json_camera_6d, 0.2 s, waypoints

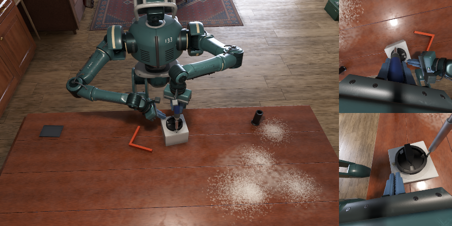R -34 17 1294, 65 36 67, 22 75 -62, 4. L 35 -19 1115, 0 64 77, -93 -28 24, 29. Base. Camera 1121, -1 -64 -77
{"right": {"position": [-0.034, 0.017, 1.294], "rotation": [0.725, -0.555, -0.409, 0.221, 0.749, -0.625], "gripper": 0.004}, "left": {"position": [0.035, -0.019, 1.115], "rotation": [-0.372, 0.714, -0.594, -0.928, -0.283, 0.241], "gripper": 0.029}, "base": [0.000, 0.000, 0.000]}

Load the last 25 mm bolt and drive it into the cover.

{"right": {"position": [-0.034, 0.017, 1.293], "rotation": [0.721, -0.559, -0.409, 0.219, 0.745, -0.630], "gripper": 0.007}, "left": {"position": [0.036, -0.015, 1.117], "rotation": [-0.372, 0.713, -0.594, -0.928, -0.283, 0.241], "gripper": 0.001}, "base": [0.000, 0.000, 0.000]}
